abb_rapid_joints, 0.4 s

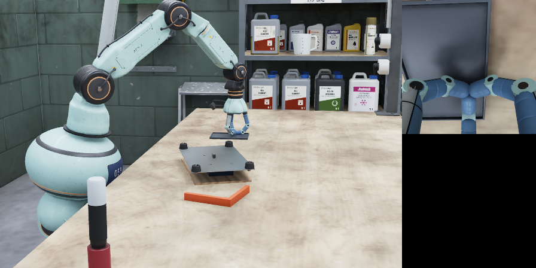R joints -38 37 90 -10 45 -15, 411 343 762, 1 0 -100, 49 87 0, 1, tips 0 -8 132, 8 4 131, -8 4 132. Torso joints 155. Base. Camera 684 -1849 1244, -18 96 -21, 98 18 -1
MoveAbsJ [-38.1,36.9,89.9,-9.8,44.6,-15.4], vmax, fine, tool0;
g_MoveTo 0.9;
Set_thumb [0.0,-7.8,132.0];
Set_index [7.9,4.1,130.9];
Set_middle [-7.6,4.0,131.8];
Set_torso [155.0];
Set_base [0.0,0.0,0.0];

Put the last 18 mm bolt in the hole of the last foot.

MoveAbsJ [-38.2,36.0,89.9,-9.9,45.7,-15.4], vmax, fine, tool0;
g_MoveTo 0.0;
Set_thumb [0.0,-5.3,130.2];
Set_index [4.0,2.1,128.8];
Set_middle [-4.1,2.0,129.2];
Set_base [0.0,-0.1,0.0];
